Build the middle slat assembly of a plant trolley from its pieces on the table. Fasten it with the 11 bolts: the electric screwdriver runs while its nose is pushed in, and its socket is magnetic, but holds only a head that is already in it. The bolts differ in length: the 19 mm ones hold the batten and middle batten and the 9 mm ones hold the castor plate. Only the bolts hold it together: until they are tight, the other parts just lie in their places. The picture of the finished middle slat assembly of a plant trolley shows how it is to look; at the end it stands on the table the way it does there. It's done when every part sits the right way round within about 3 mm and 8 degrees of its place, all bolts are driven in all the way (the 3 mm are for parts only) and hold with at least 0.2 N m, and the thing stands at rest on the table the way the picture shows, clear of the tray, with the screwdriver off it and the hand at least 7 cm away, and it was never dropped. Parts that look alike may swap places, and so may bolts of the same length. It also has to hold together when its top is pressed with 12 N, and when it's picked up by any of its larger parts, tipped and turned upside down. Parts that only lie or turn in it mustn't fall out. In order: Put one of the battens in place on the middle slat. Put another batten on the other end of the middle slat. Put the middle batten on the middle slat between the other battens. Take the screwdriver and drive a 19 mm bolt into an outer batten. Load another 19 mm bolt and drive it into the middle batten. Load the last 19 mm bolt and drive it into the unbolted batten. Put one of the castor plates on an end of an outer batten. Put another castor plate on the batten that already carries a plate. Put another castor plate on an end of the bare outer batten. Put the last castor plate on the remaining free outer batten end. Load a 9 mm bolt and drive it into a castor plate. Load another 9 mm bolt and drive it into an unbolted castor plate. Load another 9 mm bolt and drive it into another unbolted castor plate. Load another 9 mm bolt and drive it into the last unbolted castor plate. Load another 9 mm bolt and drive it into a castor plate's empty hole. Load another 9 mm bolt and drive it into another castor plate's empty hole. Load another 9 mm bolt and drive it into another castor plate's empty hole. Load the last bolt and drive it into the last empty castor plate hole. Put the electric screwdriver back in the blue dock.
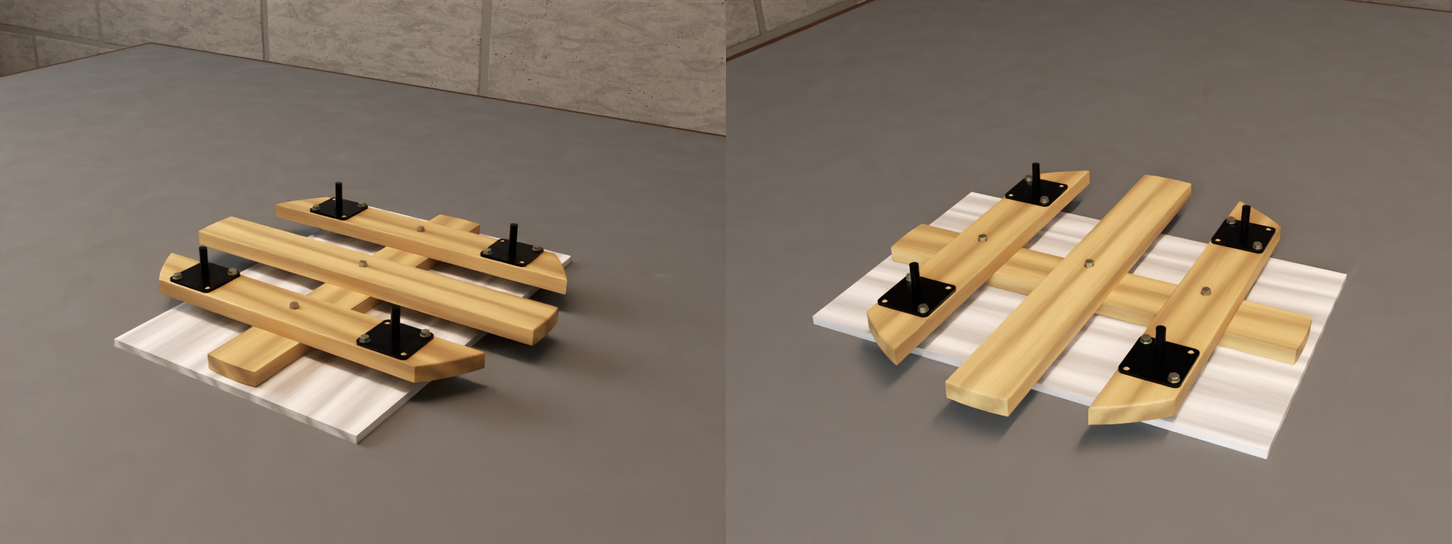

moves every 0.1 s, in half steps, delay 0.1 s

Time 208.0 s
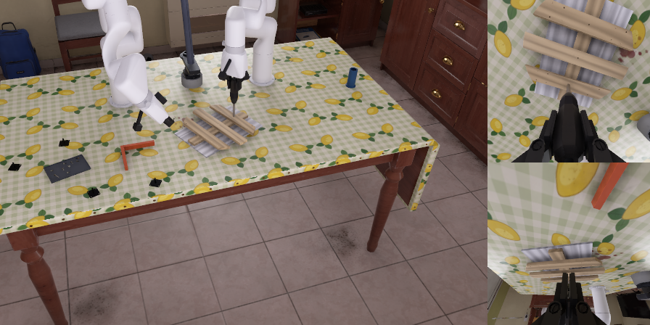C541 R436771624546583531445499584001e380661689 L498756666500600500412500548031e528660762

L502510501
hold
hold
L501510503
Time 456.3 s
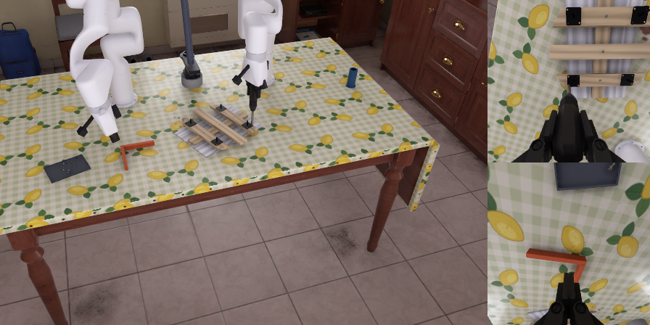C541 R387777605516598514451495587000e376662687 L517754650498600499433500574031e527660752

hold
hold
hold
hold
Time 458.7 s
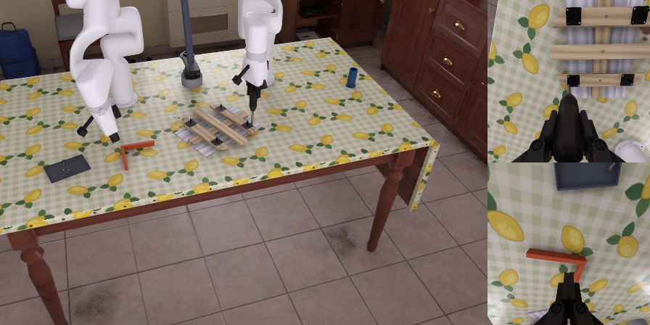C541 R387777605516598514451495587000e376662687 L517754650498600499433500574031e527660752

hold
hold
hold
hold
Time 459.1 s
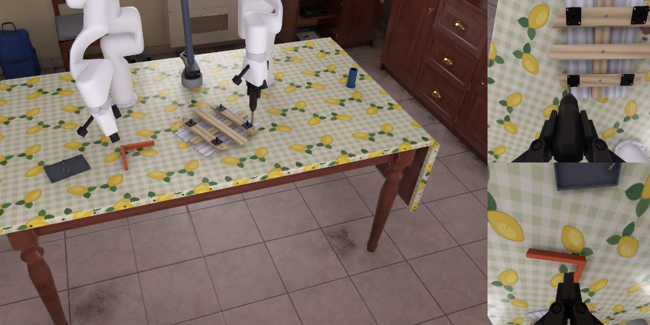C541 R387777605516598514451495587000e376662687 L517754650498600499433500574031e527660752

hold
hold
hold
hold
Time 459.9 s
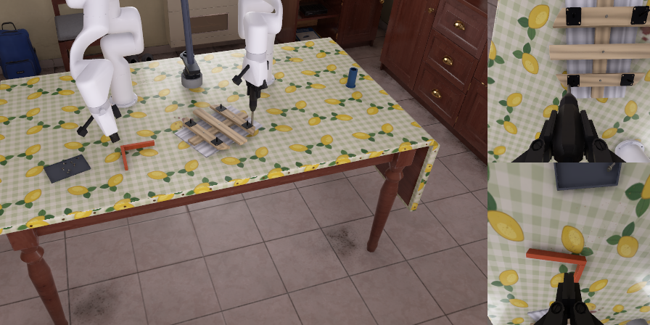C541 R387777605516598514451495587000e376662687 L517754650498600499433500574031e527660752

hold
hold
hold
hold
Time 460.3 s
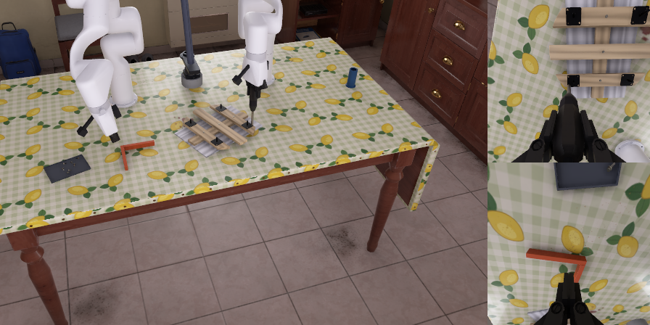C541 R387777605516598514451495587000e376662687 L517754650498600499433500574031e527660752

hold
R500500500500500500514
R494502498498496499509 L499504502
R487502496494490498500 L499508504
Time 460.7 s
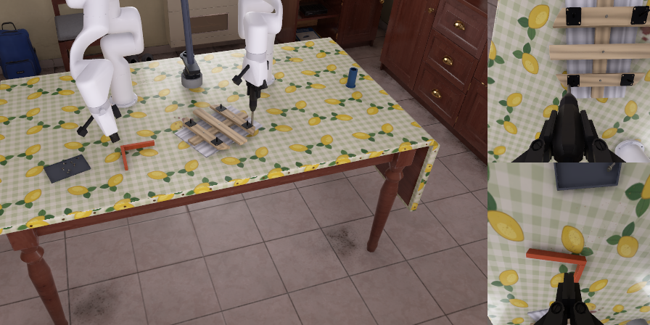C541 R387777605516598514451495587000e376662687 L517754650498600499433500574031e527660752

R476504490490482499500 L499512504
R467506485485474500500 L499514502
R459508483483470501500 L499514502
R455510484480468502500 L499512502
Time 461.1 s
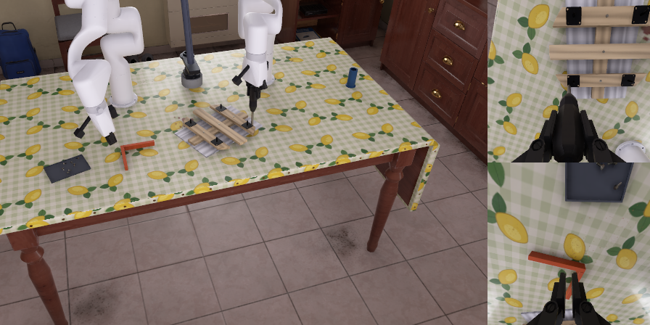C541 R383778603515598510441501581007e375662687 L517755651499600498433500574031e527660752

R458508481480466502500 L499512502
R459508483482466503500
R457508482482466505500
R457508482482466505500 L499512504
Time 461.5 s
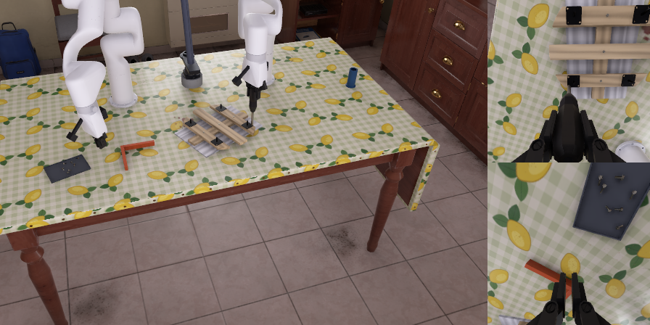C541 R373780599512599499421510561008e374662687 L517756650499600499433500574031e527660752

R457508484483466507500
R455508482483464507500
R457508482485464508500 L499512502
R455510482484466510500
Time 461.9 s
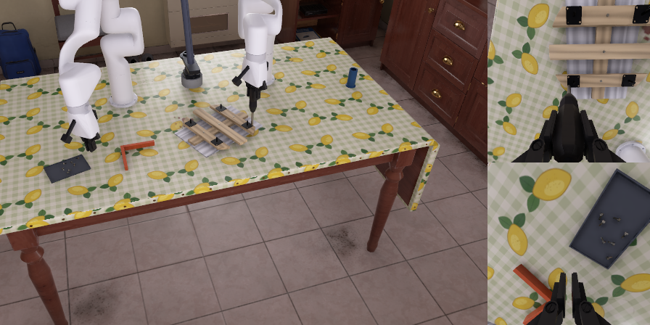C541 R364782595509599490408512538008e373662685 L517756650499600498433500574031e527660752

R459508483484468510500
R459510483484466510500
R457510482484466512500 L499512504
R459518483484466512500
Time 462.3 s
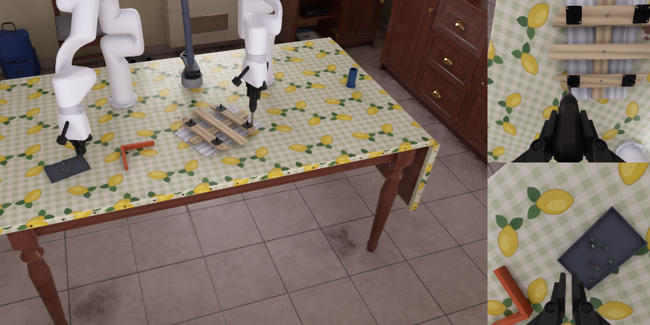C541 R356783592506598482402509517008e373662684 L517756650499600498433500574031e527660752

R463526484486472510500
R470538489491478510500 L499512502
R482538492494486506500
R492530498
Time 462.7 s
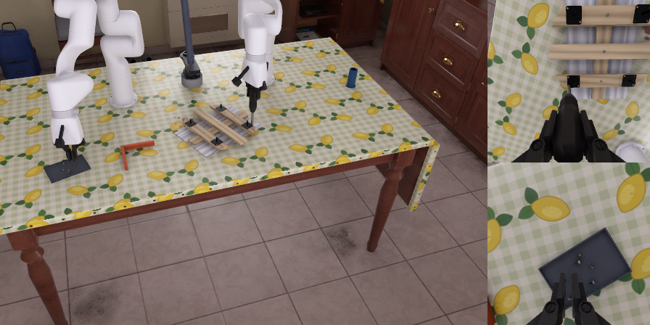C541 R348790589503597474400502494008e372665676 L517756650499600498433500574031e527660751

R499518497497498501500
R500512500
hold
R500502500 L499512504
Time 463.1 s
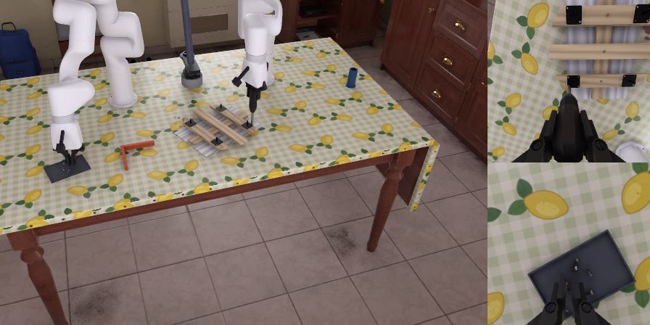C541 R347793589503596473400501492008e371666674 L517756650499600498433500574031e527660751

hold
hold
hold
hold
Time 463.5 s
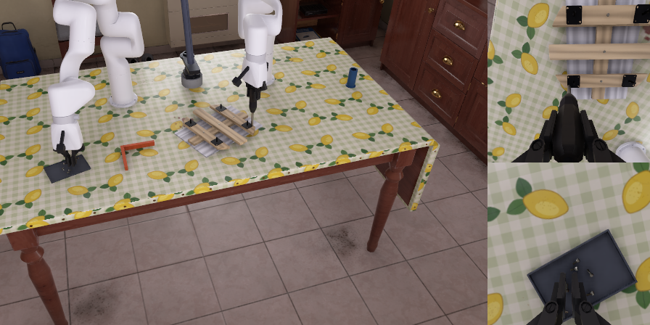C541 R347793589503596473400501493008e371666673 L517756650499600498433500574031e527660752

hold
Re491498503
hold
hold
hold
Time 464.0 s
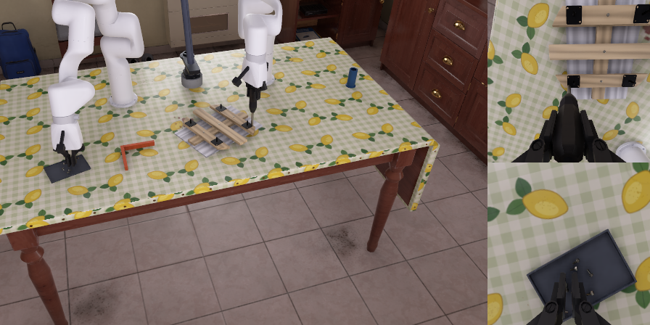C541 R347793589503596473400501493008e370666674 L517756650499600498433500574031e527660752

hold
hold
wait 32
L502510507499500502500
R502506501500498500500 L510508516497500503500
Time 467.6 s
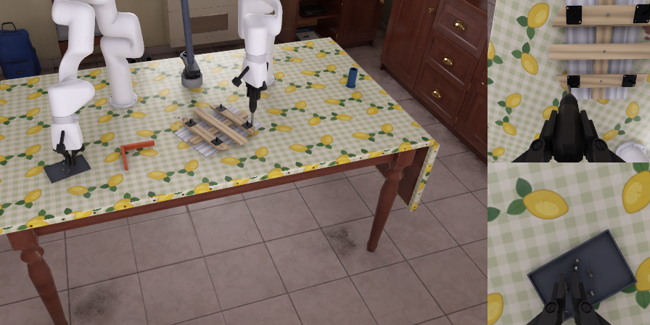C541 R347793589503596473400501493008e370666674 L517756650499600498433501574031e527660752

R504508501499496502500 L515506526492500506500
R505510504499494502500 L519506533488500511500
R504508501 L522508536486500512500
R499508502 L522512538484500512500
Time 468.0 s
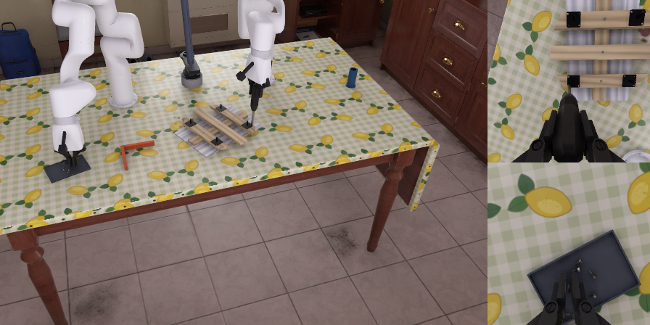C541 R348795589503596473401500490008e370667673 L519756655491599487432503574031e527660760

R500506500 L520514538482500511500
R501504498 L518514535484500512500
R500504500 L514512528486500510500
R500504500 L509510519489500507500
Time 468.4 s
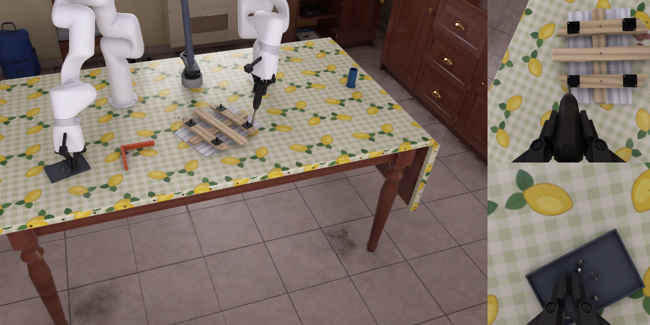C541 R348796589503596473401500490008e370667672 L523757661481594471432508573031e527662775

L505500512494500506500
L503488505499502504500
L499474502
L500456500
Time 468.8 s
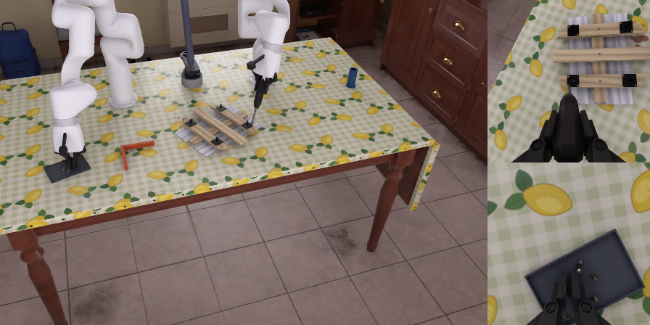C541 R348796589503596472401500490007e370667672 L524757663478592467432509573031e528664780

L501450496
L501464498
L498476499
L500484500
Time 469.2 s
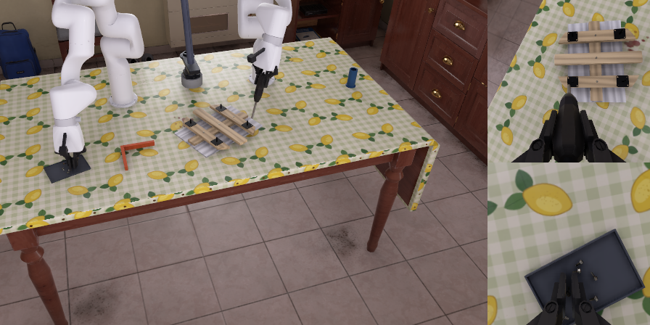C541 R348796589503596472401500490007e370667672 L524749663477592467432509573031e528666784

R502504501500500500495 L500492500
hold
hold
R497504501500500500494
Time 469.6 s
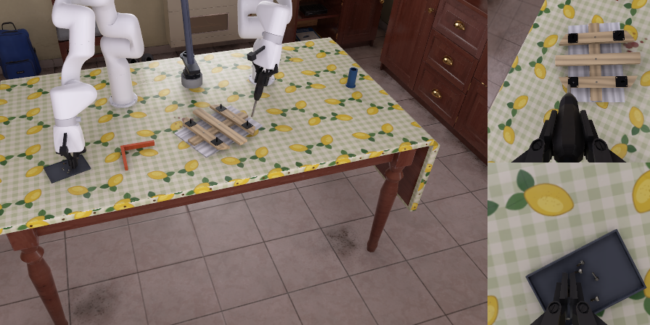C541 R349796589503596472401500489002e370667672 L524748663477592467432509573031e528666785

hold
hold
hold
hold
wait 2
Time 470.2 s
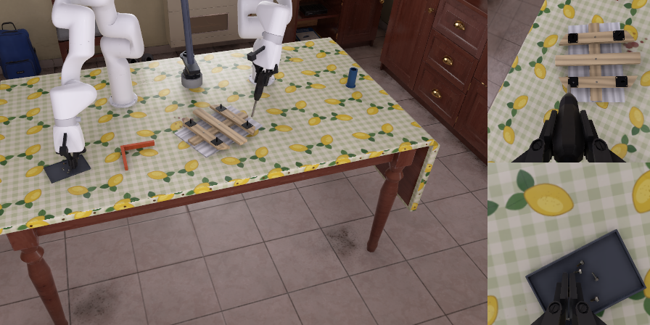C541 R348796589503596472401500489001e370667672 L524748663477592467432509573031e528666785

hold
Re487500500 Le534502504
hold
hold
hold
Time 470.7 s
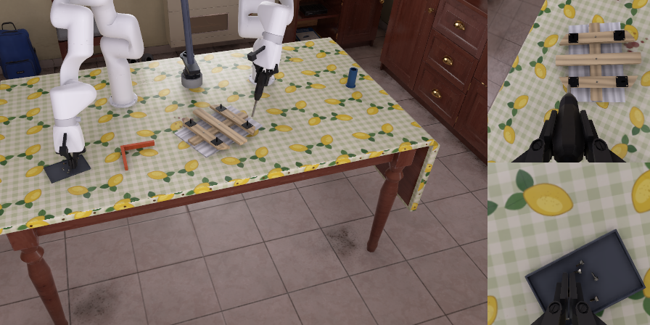C541 R348796589503596472401500489001e368667672 L524748663477592467432509573031e532666785

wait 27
R499494502 L490494497
R499480502 L478490491
R510456503501504496500 L455482477502500501500
R522438509506508494500 L434478465504502501500
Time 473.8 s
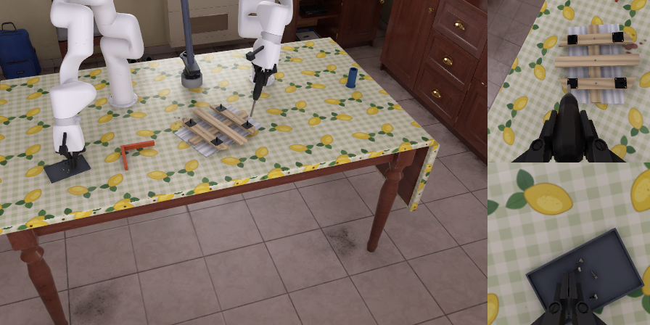C541 R348794589503596472401500490001e369665676 L521747662477592467432509572031e532665783

R541448517512514489500 L419472458504502501500
R555466524516520482500 L411468457505502504500
R569480528519522479500 L405464454505502504500
R571480526519524479500 L404464453505502504500
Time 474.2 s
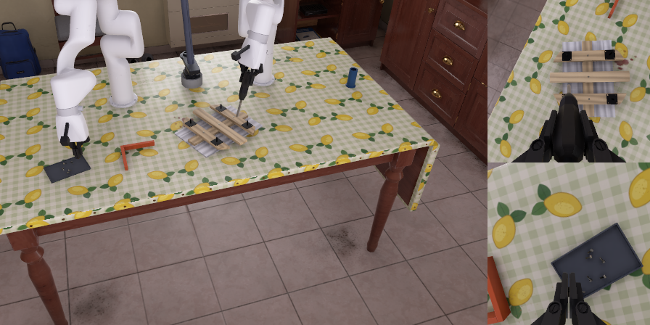C541 R358785593510597480401510502001e371662685 L504741653476593471432505574031e531661771

R578482526523524480500 L403466449504502501500
R577482528523526480500 L403466442504502501500
R581482529524526482500 L401470442505502504500
R578488533524526482500 L402472446505502504500
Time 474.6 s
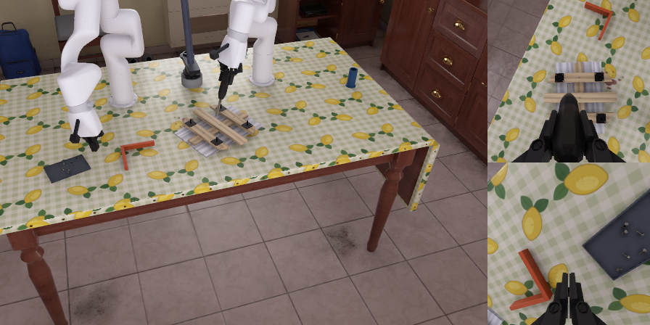C541 R373781599520597491405522522001e372661689 L484735642475594475433502575031e528660755

R581490529526524485500 L403472449503504503500
R578488524526524485500 L405472447503504503500
R578486524526524485500 L416480453503502503500
R573490527528524486500 L434490465
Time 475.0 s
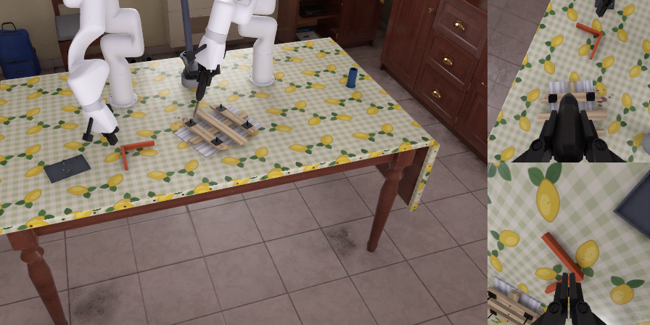C541 R388778604529596502412526540001e374661690 L467730632473594479435498576031e525661743

R575488530527524487500 L455502476
R575484528529524488500 L477510487499500502500
R573484529528522490500 L493510496
R572488531530522491500 L496506499
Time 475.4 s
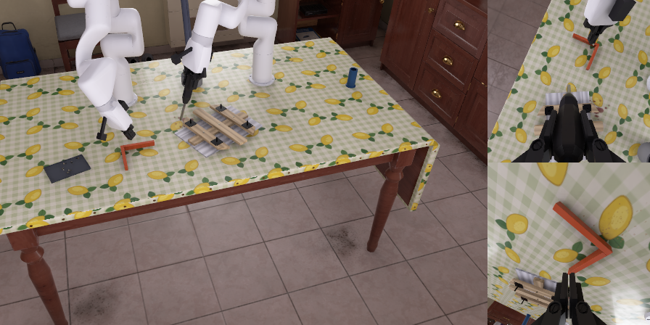C541 R403776610538591514423523559001e375661689 L457731627472594480435497576031e522663734

R575488530530522491500 L498504499
R573486527530522491500
R578482526531520493500
R577482528531520493500
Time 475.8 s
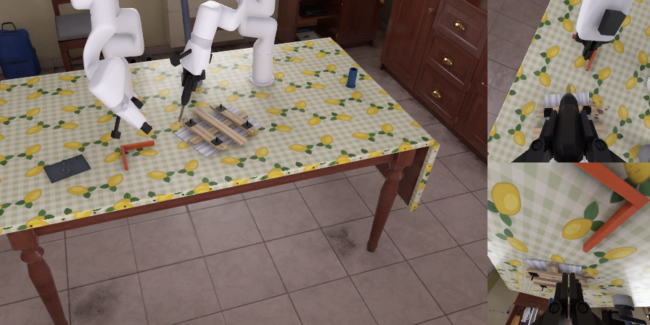C541 R420772617548583527436512576001e377662686 L456732627472594480435496576031e522663733

R569488528525516495500
R554496527518510497500
R540498521509506499500
R530500518
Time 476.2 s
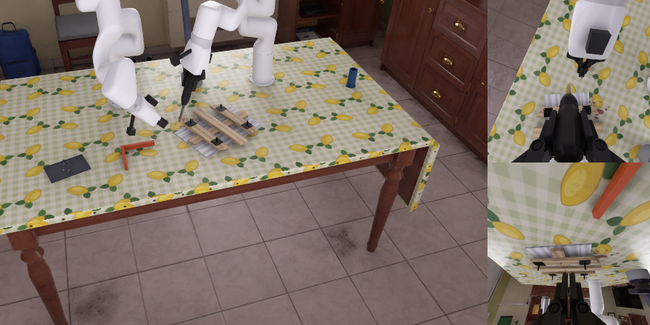C541 R433770622553577535444500583001e379662685 L456732627472594480435496576031e522663733

R517500512
R508500507
R504500501
R501500503503500499500
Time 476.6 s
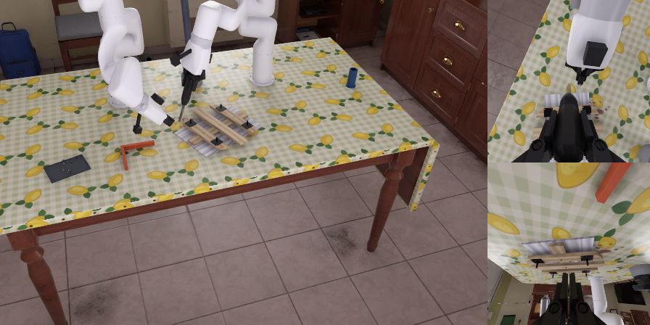C541 R436770624554577535445500583001e379662686 L456732627472594480435496576031e522663733

hold
R498500499500500500500
hold
hold
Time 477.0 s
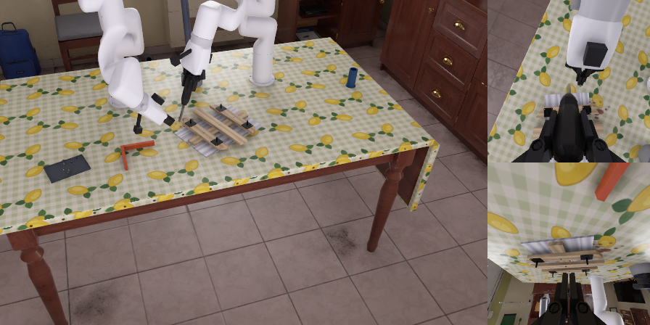C541 R436770624554576536445500583001e379662686 L456732627472594480435497576031e522663733

hold
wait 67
R501500498
R504500493502498501500
R510500487502496501500
